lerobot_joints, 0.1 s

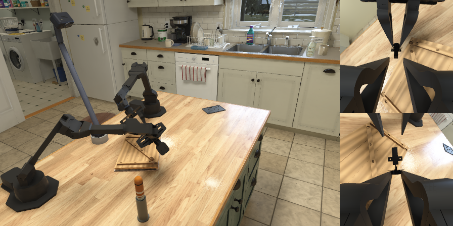R joints 37 43 54 47 82 53, 413 -14 136, -40 61 -68, 47 78 43, 16. L joints 73 28 72 -45 71 -136, 348 3 171, 70 0 -71, -46 -76 -45, 25. Camera 1051 -849 784, -48 76 -44, 86 51 -5
{"right_j1.pos": 37.3, "right_j2.pos": 42.7, "right_j3.pos": 53.7, "right_j4.pos": 47.3, "right_j5.pos": 82.4, "right_j6.pos": 52.6, "right_grip.pos": 24, "left_j1.pos": 72.7, "left_j2.pos": 27.8, "left_j3.pos": 71.8, "left_j4.pos": -45.2, "left_j5.pos": 70.9, "left_j6.pos": -135.7, "left_grip.pos": 37}

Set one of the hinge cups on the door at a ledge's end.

{"right_j1.pos": 37.3, "right_j2.pos": 42.7, "right_j3.pos": 53.7, "right_j4.pos": 47.3, "right_j5.pos": 82.4, "right_j6.pos": 52.6, "right_grip.pos": 18, "left_j1.pos": 72.1, "left_j2.pos": 27.5, "left_j3.pos": 72.7, "left_j4.pos": -44.8, "left_j5.pos": 69.3, "left_j6.pos": -134.7, "left_grip.pos": 37}
